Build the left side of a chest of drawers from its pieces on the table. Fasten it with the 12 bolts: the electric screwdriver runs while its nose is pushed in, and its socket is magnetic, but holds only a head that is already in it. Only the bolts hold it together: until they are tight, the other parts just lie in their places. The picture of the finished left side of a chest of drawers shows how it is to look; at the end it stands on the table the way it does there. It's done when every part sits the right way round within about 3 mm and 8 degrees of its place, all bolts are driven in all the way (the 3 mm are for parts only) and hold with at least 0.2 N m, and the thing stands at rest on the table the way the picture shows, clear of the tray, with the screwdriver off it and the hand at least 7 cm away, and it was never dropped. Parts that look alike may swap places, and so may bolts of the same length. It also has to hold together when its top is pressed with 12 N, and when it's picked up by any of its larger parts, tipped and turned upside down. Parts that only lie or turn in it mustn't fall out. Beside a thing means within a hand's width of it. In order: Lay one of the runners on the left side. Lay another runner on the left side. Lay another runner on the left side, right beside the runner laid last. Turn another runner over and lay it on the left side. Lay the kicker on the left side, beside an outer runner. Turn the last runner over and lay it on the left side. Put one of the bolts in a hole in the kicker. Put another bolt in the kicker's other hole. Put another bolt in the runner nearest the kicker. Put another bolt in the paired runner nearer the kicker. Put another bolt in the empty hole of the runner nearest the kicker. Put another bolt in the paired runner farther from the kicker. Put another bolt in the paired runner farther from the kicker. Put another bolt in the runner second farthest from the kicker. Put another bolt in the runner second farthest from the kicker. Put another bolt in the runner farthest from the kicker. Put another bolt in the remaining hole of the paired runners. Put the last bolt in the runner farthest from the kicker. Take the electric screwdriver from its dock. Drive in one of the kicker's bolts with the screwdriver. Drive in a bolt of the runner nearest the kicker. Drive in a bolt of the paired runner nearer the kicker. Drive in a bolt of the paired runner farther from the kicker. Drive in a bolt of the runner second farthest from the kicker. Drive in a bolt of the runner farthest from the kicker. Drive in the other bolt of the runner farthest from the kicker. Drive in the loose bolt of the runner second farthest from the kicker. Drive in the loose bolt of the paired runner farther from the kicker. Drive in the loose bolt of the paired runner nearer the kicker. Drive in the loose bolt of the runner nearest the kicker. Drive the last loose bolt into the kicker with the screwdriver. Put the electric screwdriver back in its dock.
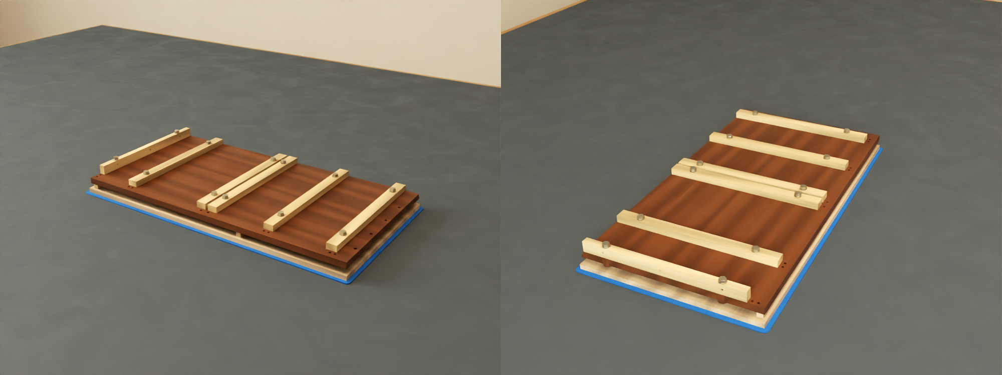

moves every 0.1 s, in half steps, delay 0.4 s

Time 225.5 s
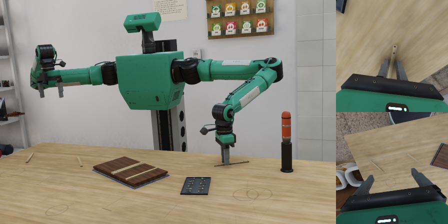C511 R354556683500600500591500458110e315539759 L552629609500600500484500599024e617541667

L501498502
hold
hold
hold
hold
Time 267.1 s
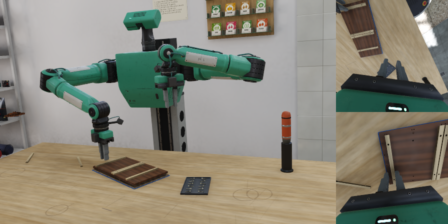C511 R422621627500600501567500426019e356535685 L499566613500600500594500534025e587535632

R466490521502464499500
R466492521502466499500
R464496522500466500500
R464498522500466500500
R466500521500466500500e478496524
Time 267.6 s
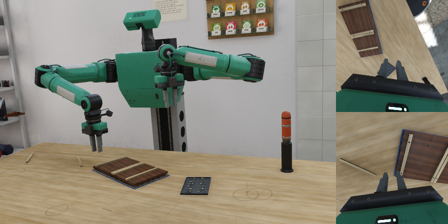C511 R414613632500600500586500450024e348530692 L499566613500600500594500534025e587535632

R466502521500464500500
R466504521500464500500
R466508521500466500500
R467512523500466500500
R467514523500464500500
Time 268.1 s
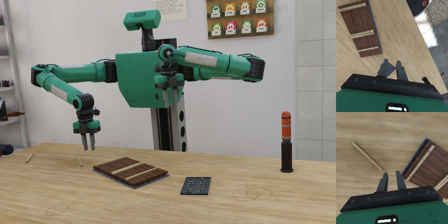C511 R403613638500600500599500485024e341529700 L499566613500600500594500534025e587535632

R466520521500466500500
R468528520500468500500
R475532517500474500500
R486532511500484500500e496512506
R495522507 Le496498497
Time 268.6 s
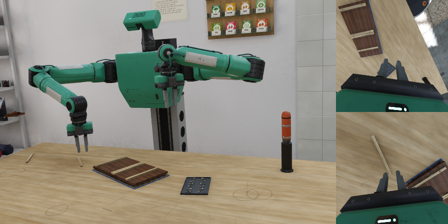C511 R394616643500600500598500519024e334531707 L499566613500600500594500534025e587535632

R499506503500498500500e499504498
Le499494498
hold
hold
hold
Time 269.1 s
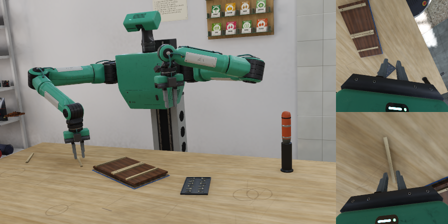C511 R389623646500600501594500535024e332534711 L499566613500600500594500534025e587536632

hold
hold
R499498503
hold
hold
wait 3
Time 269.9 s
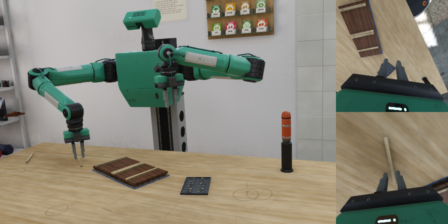C511 R389624646500600501593500536024e332534711 L499566613500600500594500534025e587535632

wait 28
R499506503498500501500
R501514502
R501522502
R499526503
R499522503
R499514503497500499500
R499506503
hold
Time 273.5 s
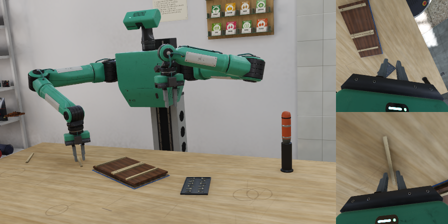C511 R389628646500600500593500536024e332536711 L499566613500600500594500534025e587535632

hold
R499498503500500500477
hold
hold
hold
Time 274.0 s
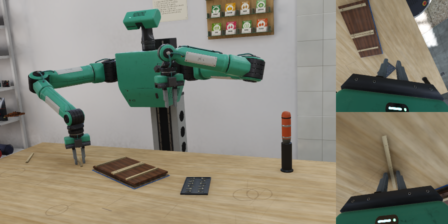C511 R389631646500600499593500536024e332538711 L499566613500600500594500534025e587535632

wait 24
R501496502 L497498504
R504482500501502497500 L485500510498504505500
R508462498502504495500 L467504518496506511496
R517440494505506487500 L446506531495508518500
R529428491507510479500e499478503 L429508537493510523500
R534428488509512473500 L417512540492512529500e478514486
